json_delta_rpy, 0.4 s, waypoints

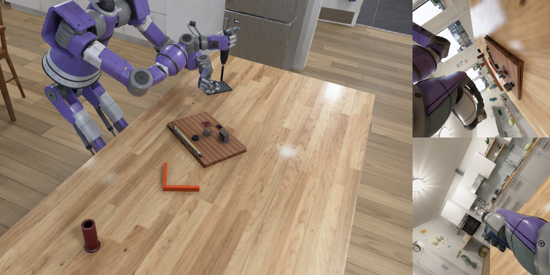R 579 267 1109, 34 94 8, 94 -35 4, 0, tips 66 95 80, 22 39 79, 5 37 77, -11 35 74. L 579 112 892, 92 -37 -8, 37 93 -3, 0, tips 17 -39 106, 19 -52 108, 6 -45 62, -10 -43 55. Base. Camera 1054 -1205 1717, -28 74 -62, 91 41 8

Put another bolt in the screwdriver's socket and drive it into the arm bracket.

{"right": {"position": {"x": -0.1, "y": 0.0, "z": 0.7}, "rotation": {"roll": -0.4, "pitch": 0.1, "yaw": 0.0}, "thumb": {"thumb_x": -1.8, "thumb_y": 0.4, "thumb_z": 0.1}, "index": {"index_x": 0.5, "index_y": 1.2, "index_z": -6.8}, "middle": {"middle_x": 0.1, "middle_y": 1.9, "middle_z": -6.2}, "ring": {"ring_x": 0.6, "ring_y": 1.6, "ring_z": -4.3}}, "left": {"position": {"x": -30.0, "y": 17.7, "z": -13.6}, "rotation": {"roll": 0.3, "pitch": 1.4, "yaw": 9.4}, "grip": 0.01, "thumb": {"thumb_x": 0.2, "thumb_y": -3.1, "thumb_z": -1.1}, "index": {"index_x": 1.0, "index_y": 5.0, "index_z": -3.9}, "middle": {"middle_x": 0.0, "middle_y": 0.0, "middle_z": 0.4}, "ring": {"ring_x": 0.0, "ring_y": 0.0, "ring_z": -0.1}}, "base": {"forward": -0.1, "left": -0.1, "turn_left": 0.0}}
